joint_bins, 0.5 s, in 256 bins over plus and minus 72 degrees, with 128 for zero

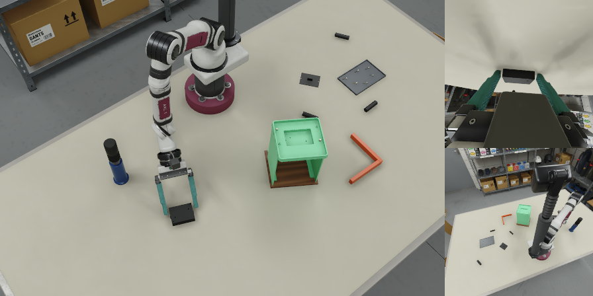R joints 63 49 126 124 50 -9, 298 -331 776, 66 -27 -70, 39 92 0, 80. Camera 899 -643 2135, -43 33 -84, 61 79 0

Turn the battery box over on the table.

128 128 128 128 128 128 182
